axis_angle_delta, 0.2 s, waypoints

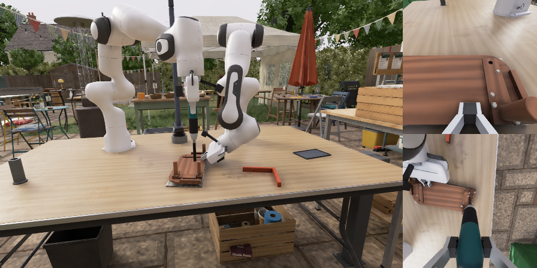R 582 34 284, 0 1 -100, 100 -6 0, 31. L 394 94 34, -21 -83 -52, -97 24 -1, 0. Camera 1301 -38 380, -96 13 -25, 14 99 -3

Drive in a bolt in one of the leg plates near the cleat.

right position: 0.0 0.0 -0.5; gripper: 2.2
left position: -0.1 0.0 -0.6; rotation: 0.70 0.59 0.41 0.5; gripper: 0.0
